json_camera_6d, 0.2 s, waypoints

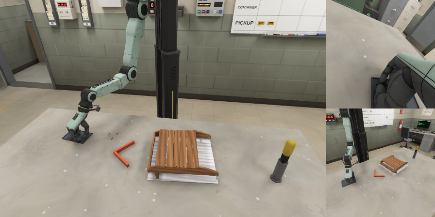R -475 181 1163, 11 89 44, -69 38 -62, 0, tips 22 42 128, 25 70 130, 8 52 89, -13 48 80. Base. Camera 768, -1 -85 -53
{"arm": {"position": [-0.475, 0.181, 1.163], "rotation": [0.719, 0.236, -0.654, -0.687, 0.385, -0.617], "gripper": 0.000, "thumb": [0.022, 0.042, 0.128], "index": [0.025, 0.070, 0.130], "middle": [0.008, 0.052, 0.089], "ring": [-0.013, 0.048, 0.080]}, "base": [0.000, 0.000, 0.000]}

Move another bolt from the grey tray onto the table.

{"arm": {"position": [-0.472, 0.188, 1.165], "rotation": [0.712, 0.239, -0.660, -0.692, 0.392, -0.606], "gripper": 0.000, "thumb": [0.022, 0.043, 0.128], "index": [0.024, 0.071, 0.130], "middle": [0.008, 0.052, 0.089], "ring": [-0.013, 0.048, 0.080]}, "base": [0.000, 0.000, 0.000]}
